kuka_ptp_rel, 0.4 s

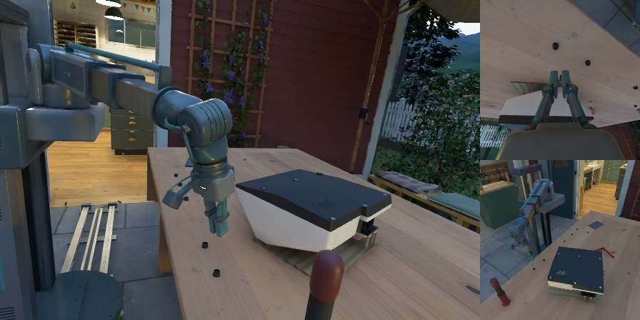R joints 62 84 91 147 15 -85 -95, 427 -584 870, 22 13 -97, -52 85 0, 6. Torso joints 668. Base. Camera 263 -1086 1163, 35 90 -26, 94 -34 10

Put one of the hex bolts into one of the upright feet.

PTP_REL {A1 -0.08, A2 -0.06, A3 0.6, A4 0.6, A5 -0.06, A6 0.02, A7 0.09}
GRIP(0.0)
SET_base({forward 0.5, left -13.4, turn_left 0.01})
